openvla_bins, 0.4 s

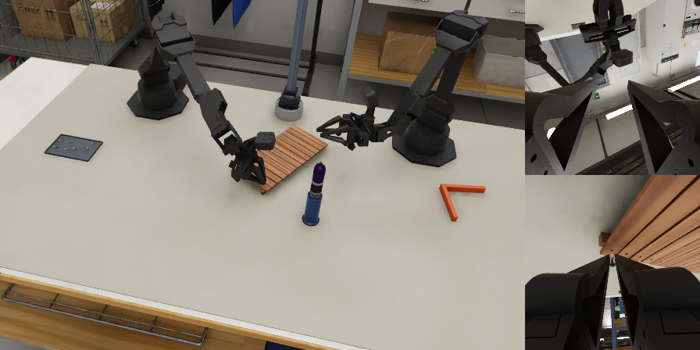R 3 16 1208, 55 67 50, 21 -69 69, 6. L 162 -118 1140, -99 6 -13, 14 47 -87, 36. Camera 887, 4 -73 -69

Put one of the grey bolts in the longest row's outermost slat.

127 130 131 127 128 128 6 128 128 128 128 128 128 137
